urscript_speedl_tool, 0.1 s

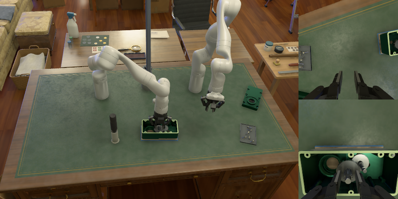R 92 1271 1041, -1 100 0, 100 1 1, 33. L 382 1156 1085, 1 100 0, -98 1 18, 28. Camera 1349, 2 71 70, 100 -2 0

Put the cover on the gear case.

speedl(in_tool([0.000, 0.000, 0.000, 0.00, 0.00, 0.00]), a=5) # right
rq_move(168) # right
speedl(in_tool([0.000, 0.000, 0.000, 0.00, 0.00, 0.00]), a=5) # left
rq_move(171) # left
